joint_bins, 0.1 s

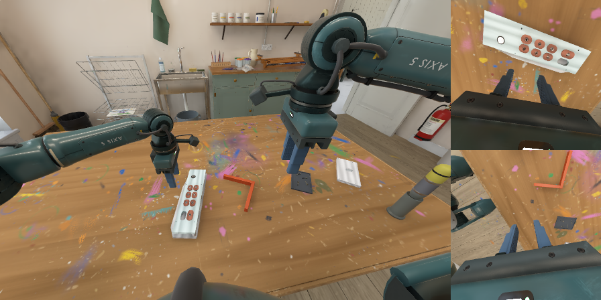R joints 120 54 -92 122 -63 99 -9, 343 -198 1043, 1 1 -100, 98 -20 1, 33. L joints 87 24 -90 83 -93 88 -38, 515 87 868, 1 -1 -100, -99 11 -1, 50. Torso joints 321. Base. Camera 115 -16 1264, 79 -14 -60, -18 -98 0

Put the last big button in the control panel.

128 128 128 128 128 128 128 76 129 141 129 138 128 129 131 115 128 128 128 128
